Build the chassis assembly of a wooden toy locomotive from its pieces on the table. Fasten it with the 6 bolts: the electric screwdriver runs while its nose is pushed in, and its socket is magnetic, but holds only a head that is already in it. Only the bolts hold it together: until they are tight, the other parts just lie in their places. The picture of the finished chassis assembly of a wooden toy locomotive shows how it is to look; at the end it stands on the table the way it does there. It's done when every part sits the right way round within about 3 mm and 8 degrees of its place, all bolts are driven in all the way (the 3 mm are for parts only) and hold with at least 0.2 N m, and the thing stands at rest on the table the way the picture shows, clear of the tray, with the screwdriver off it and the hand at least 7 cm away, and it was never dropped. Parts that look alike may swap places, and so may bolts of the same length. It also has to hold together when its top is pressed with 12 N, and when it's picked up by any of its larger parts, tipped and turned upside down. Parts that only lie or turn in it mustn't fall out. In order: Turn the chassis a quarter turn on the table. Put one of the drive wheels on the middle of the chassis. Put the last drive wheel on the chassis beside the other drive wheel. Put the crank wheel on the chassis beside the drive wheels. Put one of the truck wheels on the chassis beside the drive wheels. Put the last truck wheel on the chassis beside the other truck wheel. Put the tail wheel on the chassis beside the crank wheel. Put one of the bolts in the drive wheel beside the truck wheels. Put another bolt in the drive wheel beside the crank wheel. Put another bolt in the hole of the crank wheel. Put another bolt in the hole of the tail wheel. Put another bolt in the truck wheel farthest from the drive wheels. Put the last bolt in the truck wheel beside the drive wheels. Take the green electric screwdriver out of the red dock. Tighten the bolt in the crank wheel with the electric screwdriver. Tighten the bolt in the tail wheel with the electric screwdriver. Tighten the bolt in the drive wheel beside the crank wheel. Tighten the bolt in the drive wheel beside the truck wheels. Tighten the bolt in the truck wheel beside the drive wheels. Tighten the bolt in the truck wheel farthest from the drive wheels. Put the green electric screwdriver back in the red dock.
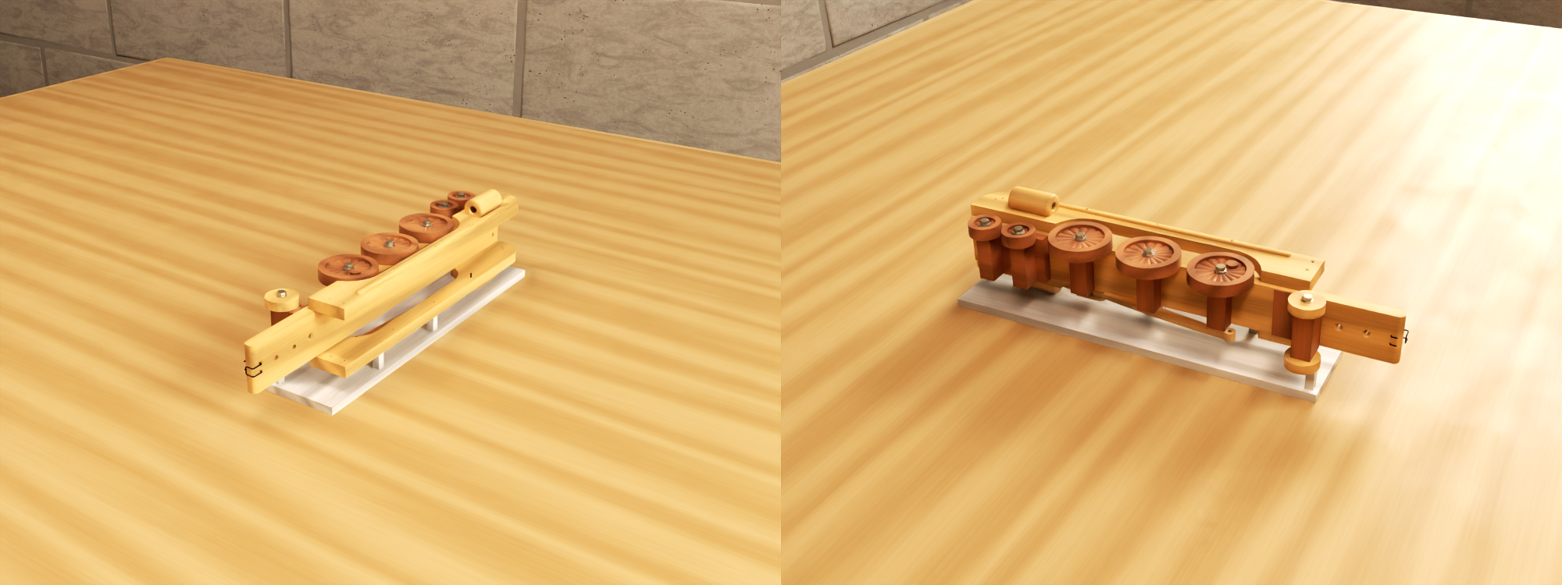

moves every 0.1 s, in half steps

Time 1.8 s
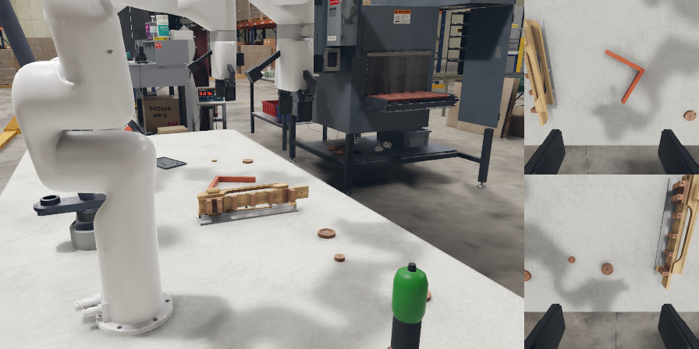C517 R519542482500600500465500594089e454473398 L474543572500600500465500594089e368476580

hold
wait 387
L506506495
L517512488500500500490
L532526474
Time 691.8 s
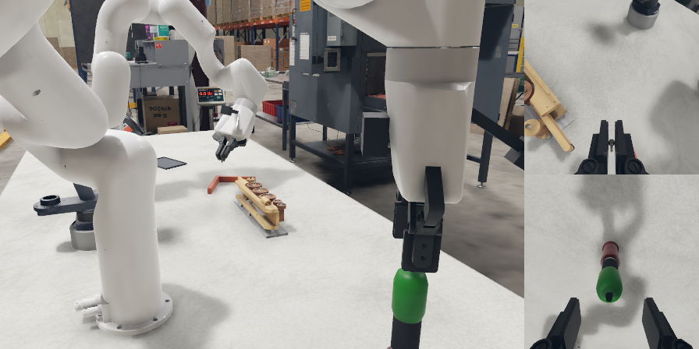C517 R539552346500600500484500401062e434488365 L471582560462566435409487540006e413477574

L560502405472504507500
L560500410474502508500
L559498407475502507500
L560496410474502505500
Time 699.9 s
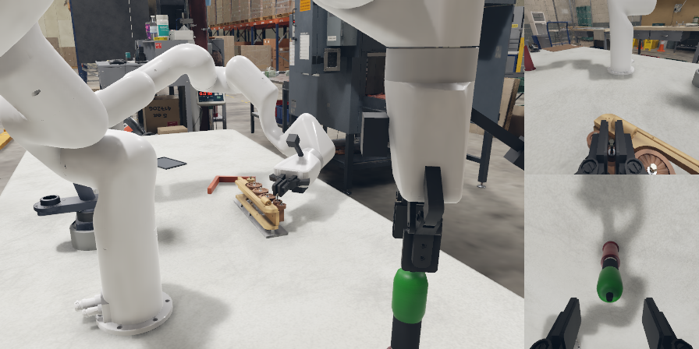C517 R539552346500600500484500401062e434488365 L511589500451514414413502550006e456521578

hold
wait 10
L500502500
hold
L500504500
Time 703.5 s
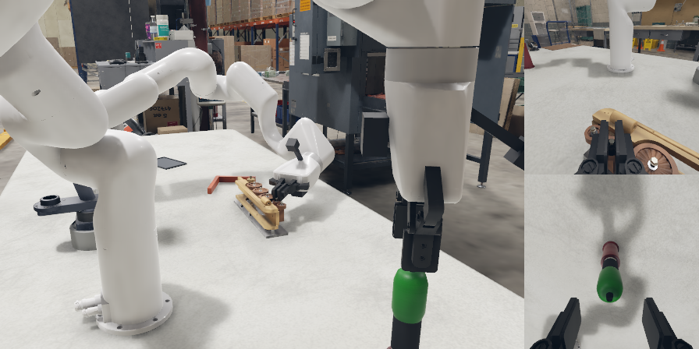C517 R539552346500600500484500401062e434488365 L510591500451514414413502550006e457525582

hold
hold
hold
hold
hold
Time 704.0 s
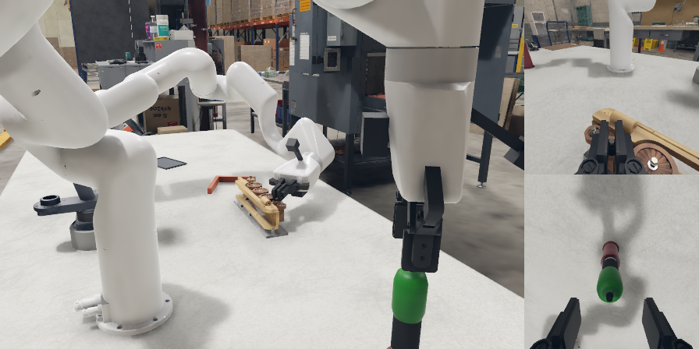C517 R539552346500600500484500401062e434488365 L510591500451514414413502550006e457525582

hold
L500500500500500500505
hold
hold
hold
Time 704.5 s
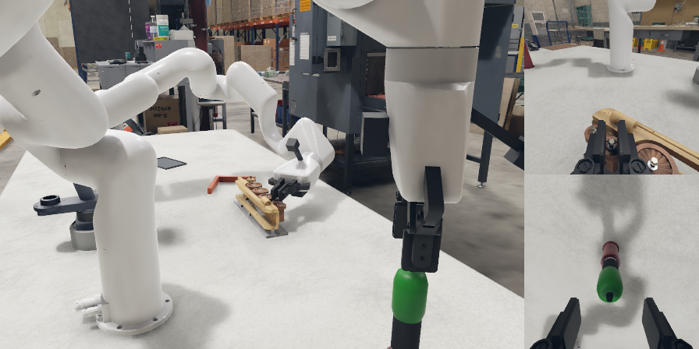C517 R539552346500600500484500401062e434488365 L510591500451514414413502550011e457525582

hold
L500498500
L500492500
L500486500
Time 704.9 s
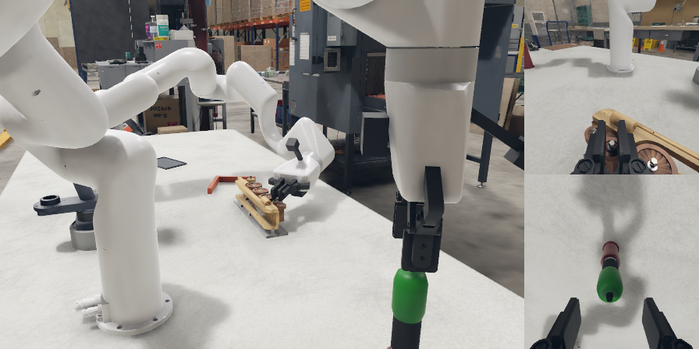C517 R539552346500600500484500401062e434488365 L510591500451514414413502550012e456524582

L500482500
L498482499
L500484500
L500490500
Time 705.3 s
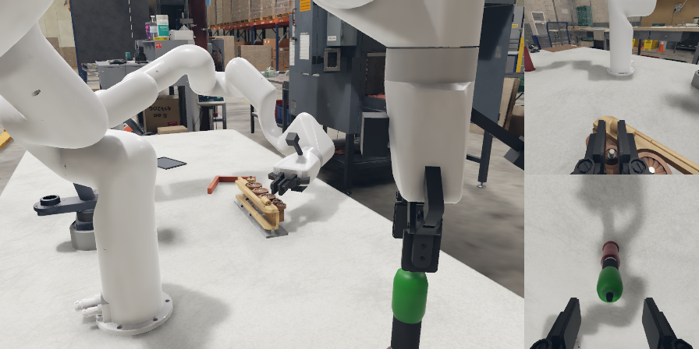C517 R539552346500600500484500401062e434488365 L510587500451515414413502550012e456522582

hold
hold
hold
hold
Le498510516
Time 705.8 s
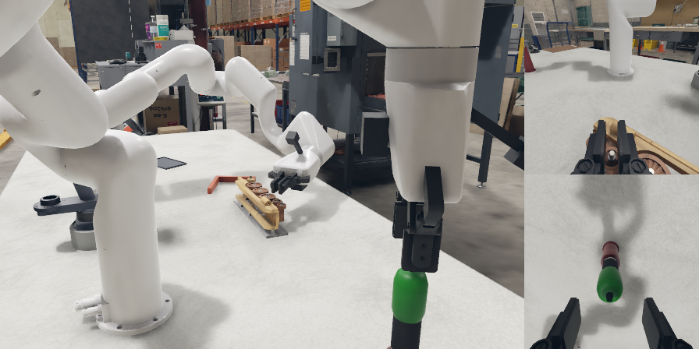C517 R539552346500600500484500401062e434488365 L510587500451514414413502550011e456522582

hold
hold
hold
hold
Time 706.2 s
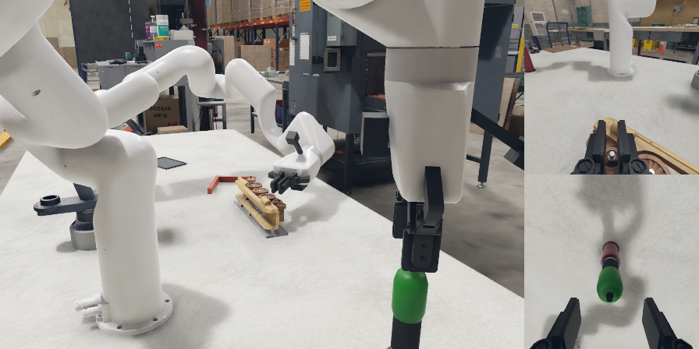C517 R539552346500600500484500401062e434488365 L510587500451514414413502550011e455523584

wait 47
R500502500
R500508500
R500516500
R502528501
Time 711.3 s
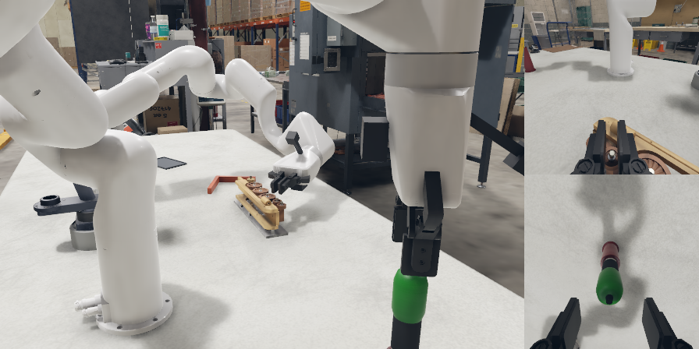C517 R539554346500600500484500401062e434488364 L510587500451514414413502550011e455523584

R503538502500500500493
R502546504
R502548501500500500484
R500544500
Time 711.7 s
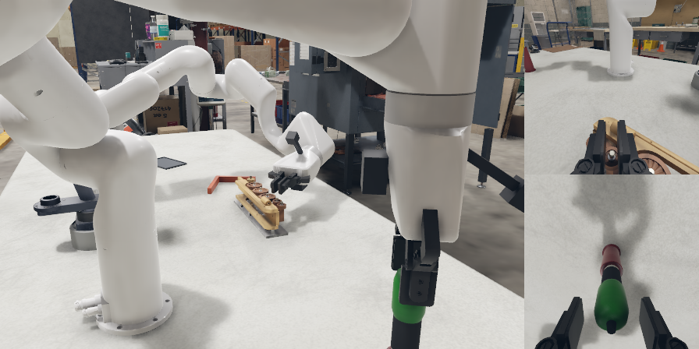C517 R539562346500600500484500401052e435488363 L510587500451514414413502550011e455523584

R500538500
R500528500501500498500
R500516500
R498508499
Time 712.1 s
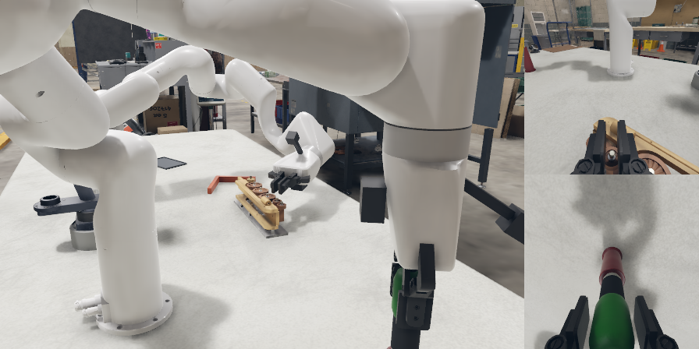C517 R539569346500600501484501401046e435489362 L510587500451515414413502550011e455523584

hold
hold
hold
Re519458552
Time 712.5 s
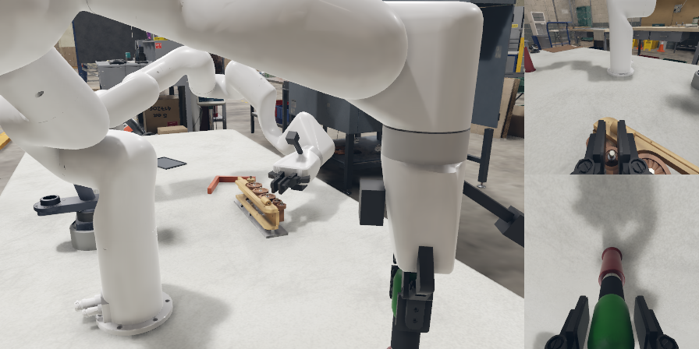C517 R539569346500600501484501401046e435489362 L510587500451514414413502550011e455523584

hold
R503498502498500499460
R495504494500502500460
R502498501500500500460
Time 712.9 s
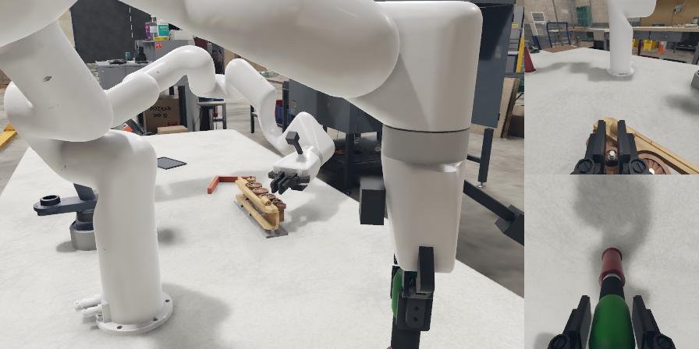C517 R539569347501600500484500401038e437484369 L510587500451514414413502550011e455523584

R498500499500500500460
R498500499500500500466
hold
hold
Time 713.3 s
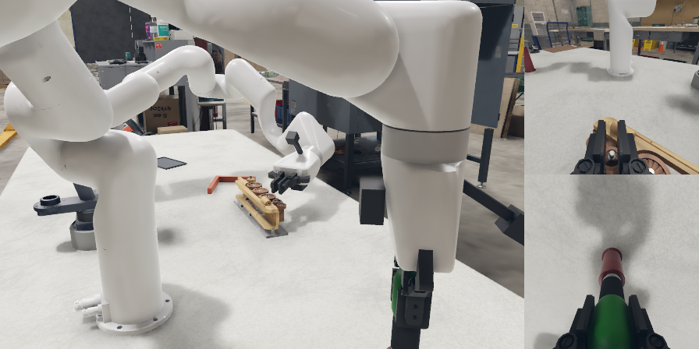C517 R539569346501600500484501401034e437484369 L510587500451514414413502550011e455523584

hold
hold
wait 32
R500498500 L500498500
R500492500 L500494503
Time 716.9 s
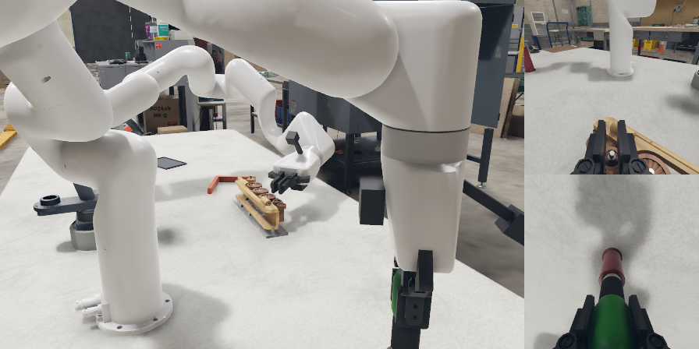C517 R539569346501600501484501401033e437484369 L510587500451514414413502550011e455523584

R500484500 L500486507501500498500
R500466500 L503478522504500498500
R502450501 L506472539508500496500
R502438501 L508476563512502494500
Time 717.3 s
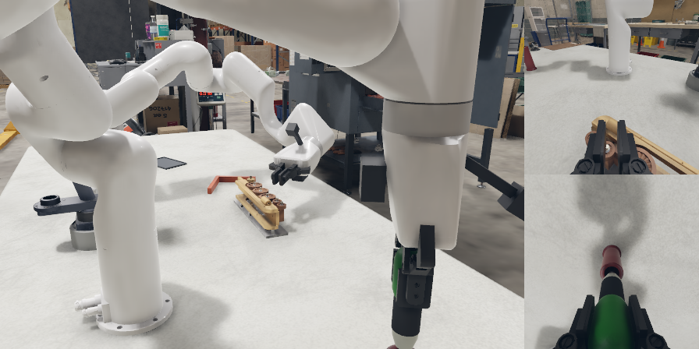C517 R539561346501600500484500401033e436483370 L511582506451519415413502550012e453519586

R500434500 L509486579516502492495
R502432501e496498505 L512508588519502492500
R502430501 L511530583519502492500
R502430501 L508556563519504492500
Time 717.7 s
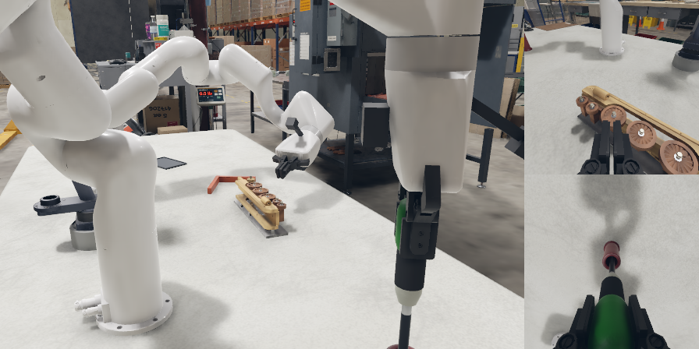C517 R539548346500600500484500401033e435483372 L513585523452533419414501551003e451516589

R501430506 L507570545517504490500
R496444515 L498570516512502494500
R493456530 L492560497509502494500
R487472555499502502500e481500506 L486548482
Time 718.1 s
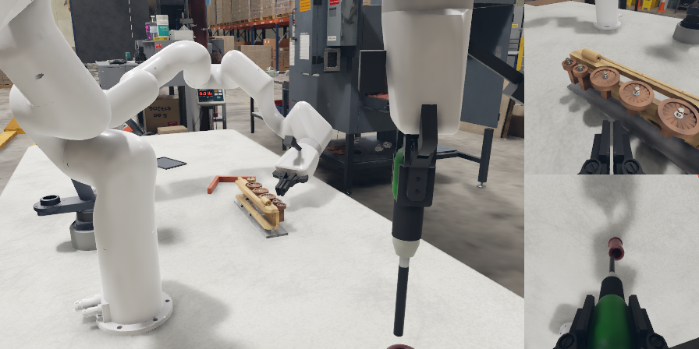C517 R538537349501600500484500401033e435481374 L513598527452541422415500553003e452519588

R482484578 L483530475504500498500
R477494595502502501500 L485522476
R475496604503504500500 L488518476
R472498609e468510499 L492512484
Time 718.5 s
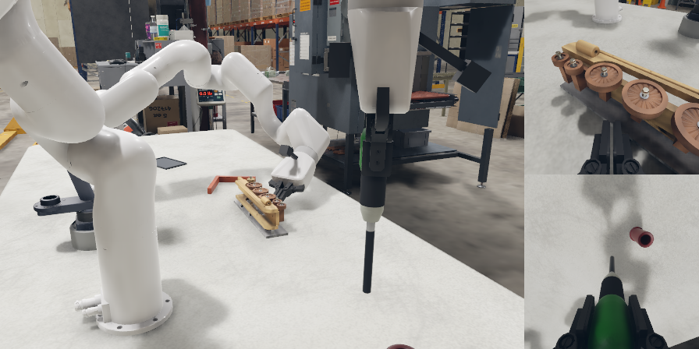C517 R533536371501600500481500402033e428482375 L510604521452543423415500553003e453518587

R473496604500502500500 L493506490
R472498601 L500502497
R474500605502504501500e488504499
R475502608
